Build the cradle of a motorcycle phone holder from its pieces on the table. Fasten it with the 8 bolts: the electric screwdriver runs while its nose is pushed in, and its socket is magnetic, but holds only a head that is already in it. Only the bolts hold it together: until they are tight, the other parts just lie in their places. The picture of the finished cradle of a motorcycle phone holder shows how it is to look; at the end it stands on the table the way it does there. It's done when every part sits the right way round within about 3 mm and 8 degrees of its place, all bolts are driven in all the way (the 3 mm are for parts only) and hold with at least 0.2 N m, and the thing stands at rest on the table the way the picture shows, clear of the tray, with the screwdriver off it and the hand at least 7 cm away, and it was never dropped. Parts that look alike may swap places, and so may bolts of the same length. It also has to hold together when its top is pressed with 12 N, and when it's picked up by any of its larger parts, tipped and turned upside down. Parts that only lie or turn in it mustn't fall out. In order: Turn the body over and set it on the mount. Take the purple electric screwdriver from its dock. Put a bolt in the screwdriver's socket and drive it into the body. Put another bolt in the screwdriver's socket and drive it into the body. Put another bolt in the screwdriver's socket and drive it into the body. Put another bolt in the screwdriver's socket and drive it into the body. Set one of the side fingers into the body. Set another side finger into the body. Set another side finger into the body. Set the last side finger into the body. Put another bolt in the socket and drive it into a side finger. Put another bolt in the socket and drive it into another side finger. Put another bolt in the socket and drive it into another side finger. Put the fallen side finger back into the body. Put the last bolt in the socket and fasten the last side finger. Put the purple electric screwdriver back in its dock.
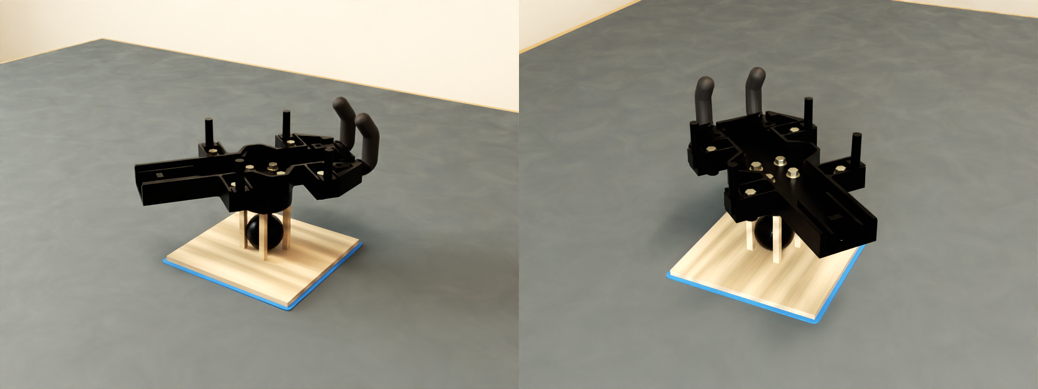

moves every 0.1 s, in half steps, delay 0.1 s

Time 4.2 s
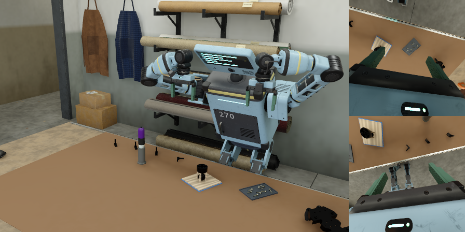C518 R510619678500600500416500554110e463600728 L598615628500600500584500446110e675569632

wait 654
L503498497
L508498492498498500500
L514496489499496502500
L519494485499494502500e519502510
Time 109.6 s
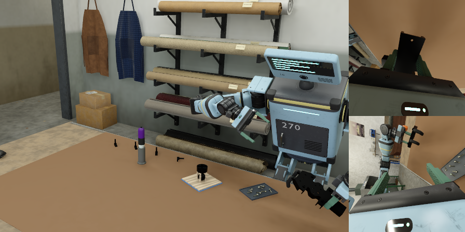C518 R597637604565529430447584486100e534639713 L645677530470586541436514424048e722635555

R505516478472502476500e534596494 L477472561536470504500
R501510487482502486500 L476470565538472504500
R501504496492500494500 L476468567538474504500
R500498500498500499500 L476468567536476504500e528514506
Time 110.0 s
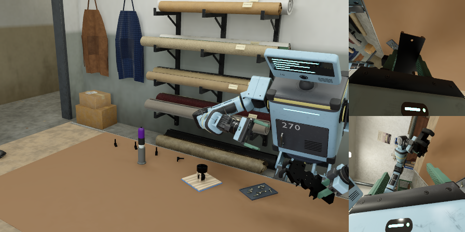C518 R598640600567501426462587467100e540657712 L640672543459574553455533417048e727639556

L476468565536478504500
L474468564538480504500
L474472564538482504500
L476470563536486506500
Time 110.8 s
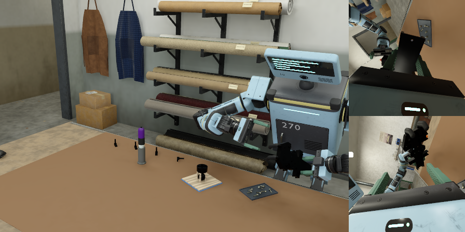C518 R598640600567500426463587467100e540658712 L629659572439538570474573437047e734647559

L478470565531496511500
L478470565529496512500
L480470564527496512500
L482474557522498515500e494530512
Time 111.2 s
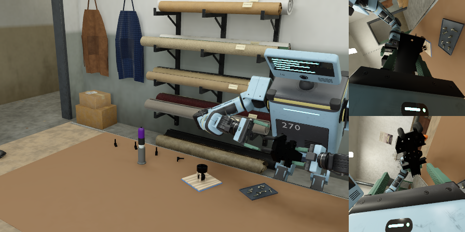C518 R598640600567500426463587467100e540658712 L624653586434517574471584455047e735654562

L486478546518500514500
L492486528510500510500e493528512
hold
hold
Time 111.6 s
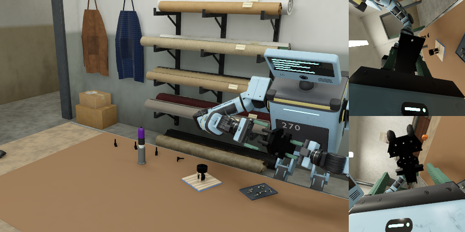C518 R598640600567500426463587467100e540658712 L621648596433501574464587466048e734660564

hold
hold
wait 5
B500497500
B500493500
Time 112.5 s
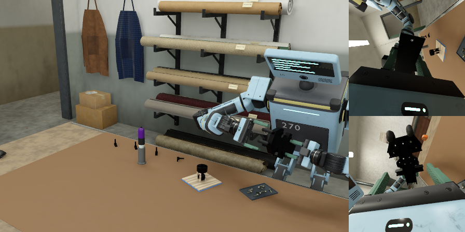C518 R598640600567500426463587467100e540658712 L621648596433501574464587467048e734661564

L499498502499500502500 B500488500
B500484500
B501480500
B501477500
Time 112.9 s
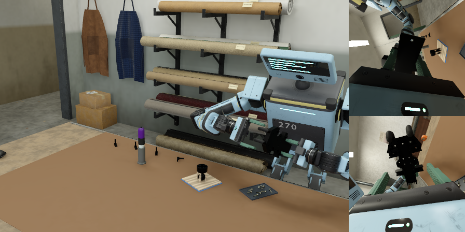C518 R593640603567500426463587467100e536658715 L616648599433501574464587466048e730661567

B501474500
B500471500
B500468499
B501466499
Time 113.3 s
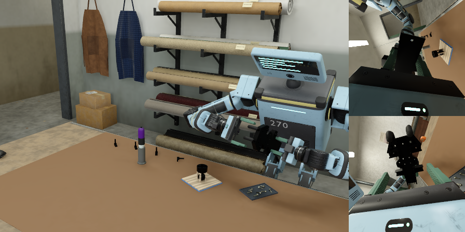C518 R583640609567500426463587467100e527658721 L606648605433501574464587466048e720661573

B501464500
B501463500
L500498500 B501462500
B501462500
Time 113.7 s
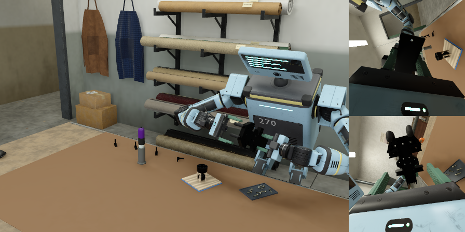C518 R569640617567500426463587467100e514658729 L592648613433501574464587466048e707661581

B501462500
B501463500
B500464500
R502500500 B500466500
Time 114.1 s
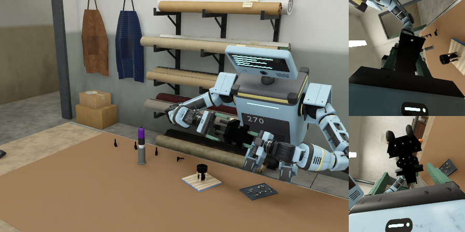C518 R555640626567500426463587467100e500658738 L578648622433501574464587466048e693661589

B501468499
B501470499
B501473500
B500476500
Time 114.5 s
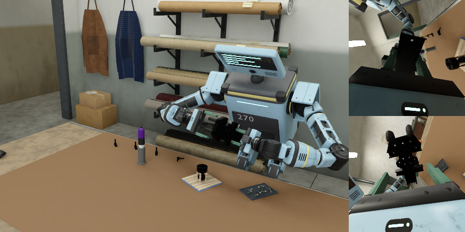C518 R543640633567500426463587467100e488658745 L566649629433501574464587466048e680661597

B500480500
B500484500
B501488500
B501492500
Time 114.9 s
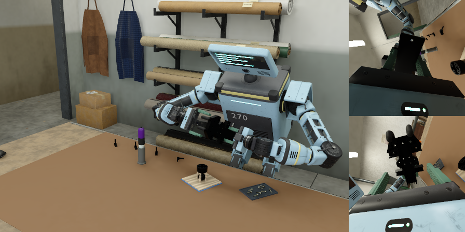C518 R537640638567500426463587467100e480658750 L560648634433501574464587466048e673661602

hold
hold
hold
hold
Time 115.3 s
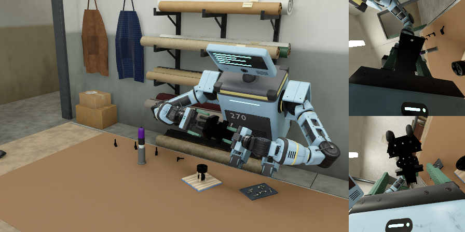C518 R536640638567500426463587467100e478658751 L559648634433501574463587466048e671661603

hold
hold
hold
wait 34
R512502489e503510485
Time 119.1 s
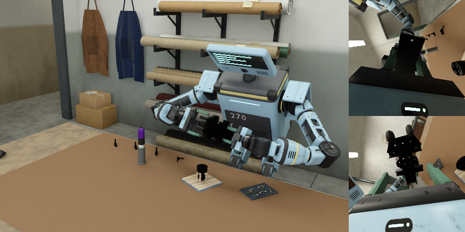C518 R535640638567500426463587467100e478658751 L558648634433501574464587466048e671661603

R529502473498502499500e510524463
R542502458497504497500e514532445
R548500450
R545500455500502498500
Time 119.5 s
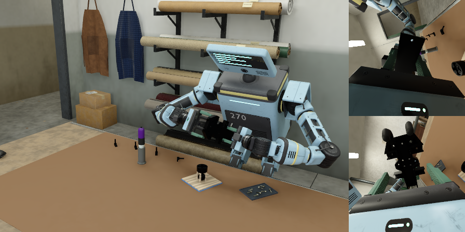C518 R541641633566498425463587466100e480663744 L558648634433501574464587466048e671661602

R539498462
R528500469500502500500
R521500475
R513500485
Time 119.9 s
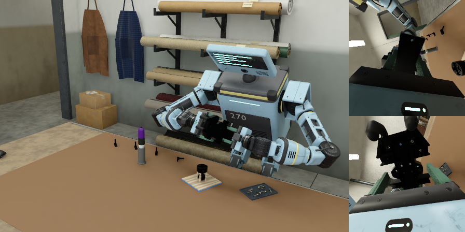C518 R549641624565498424464587466100e481662732 L558648634433501574463587466048e671661602

hold
hold
R498500500500500500460
R500500500500500500460
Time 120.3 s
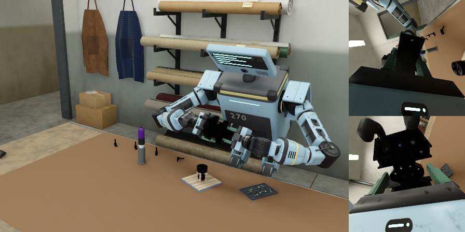C518 R551641622565498424463587466100e481662730 L558648634433501574463587466048e671661602

R500500500500500500460
R500500500500500500460
R500500500500500500490
R500500500500500500490
R500500500500500500490
hold
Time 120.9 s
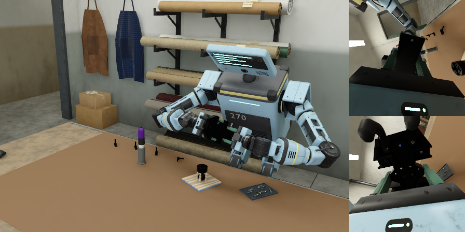C518 R551641622565498424464587466081e481662729 L558648634433501574464587466048e671661602

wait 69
L500500500500500500523
hold
hold
hold
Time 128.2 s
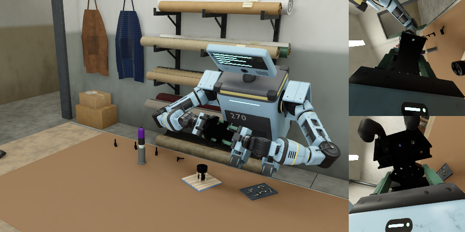C518 R551641622565498424464587467081e481662730 L558648634433501574464587467069e671661602

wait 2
L502500500
L515500486
L530500469
L543502453495500495500e530496505
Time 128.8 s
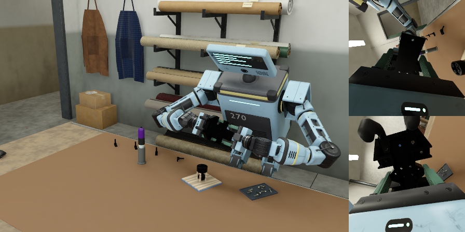C518 R551641622565498424463587467081e481662730 L560648633433501574464587466071e672661603

R499498502 L551506447487500487500
R485502516503500503500 L553510453474500469500
R472510529508500508500 L555512461464498453500
R473528518524498523500 L552512467462494443500
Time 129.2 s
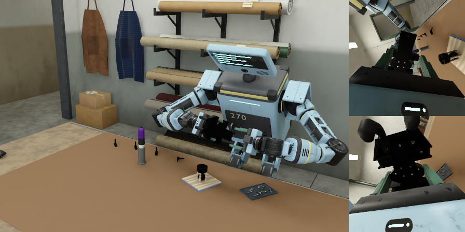C518 R550641623565500424463587468081e480661731 L570650623434516573474587458071e680655602

R481546496542498542500 L550514468464490441500
R481556482551500550500 L548514466466486440500
R479558482549498552500 L550514466468482440500
R476558487548494555500 L548512468468478440500e493434489
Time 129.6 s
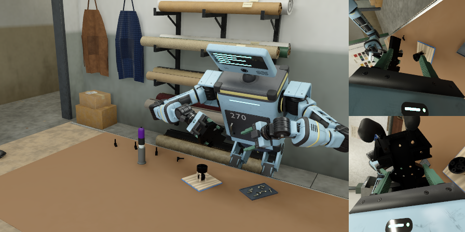C518 R545650623561537429440580490081e476650728 L581653615446561558514575435071e684638598

R475554489548492555500 L546510469468474442500
R477552489548490555500 L546508467469468446500
R479550488549488554500 L548508466467464448500
R477546491549486552500 L546506469466462452500e485450495
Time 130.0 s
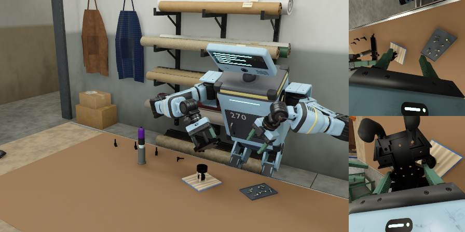C518 R539663621540580454413549510081e479637710 L591655608471590532555543428071e682625596

R478544493549482550500 L543504472468462458500
R481542496542482542500 L534500478472468469500
R487540497534486531500 L525500484479476480500
R491540498521492520500 L513500493489488488500
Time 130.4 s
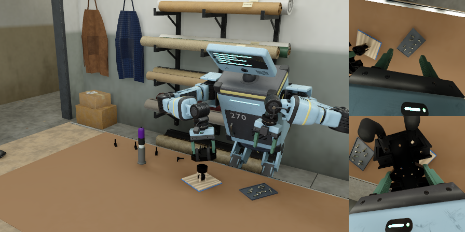C518 R535673619509599490401510509081e490628690 L601656602495600505581507441071e679617595

R498536499510496510500 L504500499
R498534500503498503500 L500500500500500500500
R498532500
R500520500
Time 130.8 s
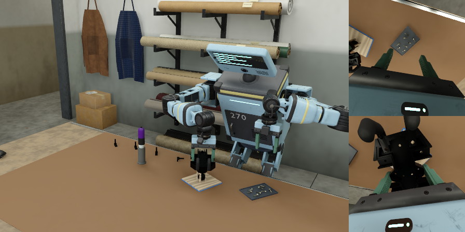C518 R533681619499600501400499505081e495629685 L602656601500600500584500446071e678616595

hold
hold
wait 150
R500500500
R500502500
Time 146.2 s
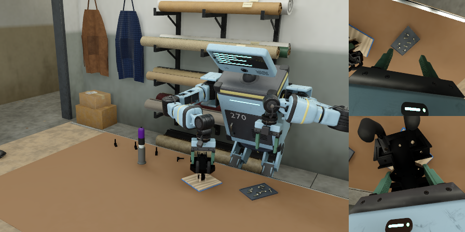C518 R533684619500600501400500505081e495631685 L602656601500600500584500446071e678616595

R500504500
R502504500
R502502500
hold
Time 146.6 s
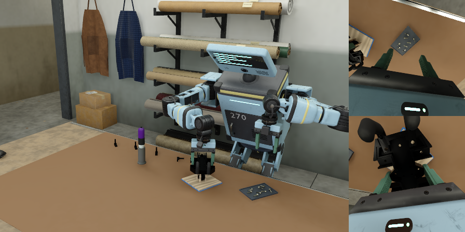C518 R533685619500600501400500505081e495631685 L602656601500600500584500446071e678616595

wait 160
R500498500500500500519 L500502500500500500460
L494518493500508500460
L488540482500520500460
L481564472500530500460
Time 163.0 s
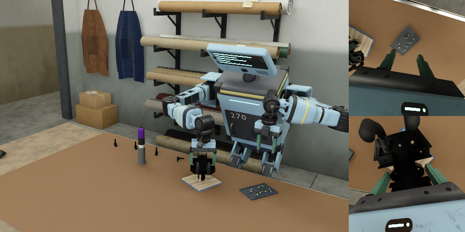C518 R534685619500600500400500505100e495631685 L602657600500600500583500444049e678617595

R500500500 L476580467500538500500e483530496
R500480500 L473588463500542500500
R498456500 L471586464498542500500
R495434503 L473586465498542500500
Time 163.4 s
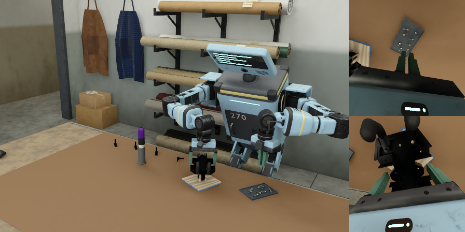C518 R534684619500600501400500505100e495630685 L597674593500600501565500424009e674624594

R491422506500502500462 L475584465498540500500
R484414512500506500500 L479568472500532500500
R475410516500508500500 L483548479500522500500e481514498
R466410522500510500500e483448522 L491524488
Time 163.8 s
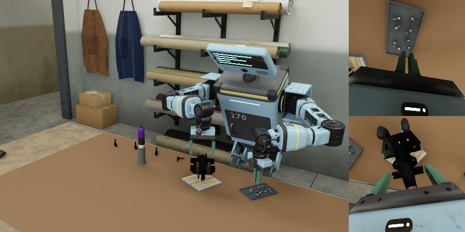C518 R531668620500600500400500507085e493622686 L592691586501600501540500409009e668632593

R459412526502514500500e481438531 L497506497499504502500
R443430536500520500500e472442546 Le502502500
R426462546500524500500 L502504501500500500500
R416482552500526500500
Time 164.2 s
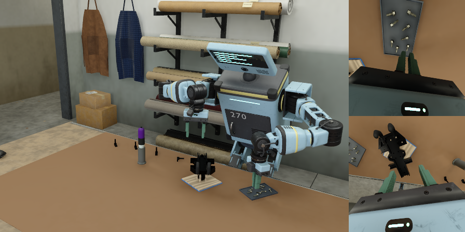C518 R522649626500600500402500518062e488610693 L591694585500600500535500406009e667631593

R412488553500526500500
R414500555502528500500
R416502554502528500500e467502569
R415502557500528500500
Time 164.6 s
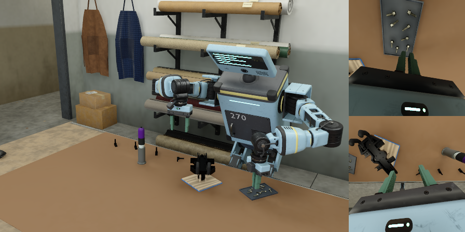C518 R503647637500600500407500538062e479611708 L591694585500600500536500407009e667632593

R413502559500528500500
R415502559500528500500
R416498554500528500500
R414498555500528502500
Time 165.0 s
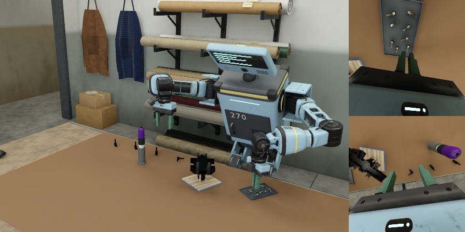C518 R485647650500600500417500556062e473612724 L591694585500600500536500407009e667632593

R414500555502528501500
R416508554500526500500e493502551
R421514549500526500500 Le500504500
R437516539500520500500
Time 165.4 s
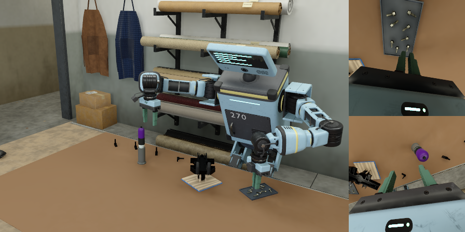C518 R466648662500600500431500572062e471613736 L591694585500600500536500407009e667631593

R456516524500514500500
R476506512500508502500
hold
hold
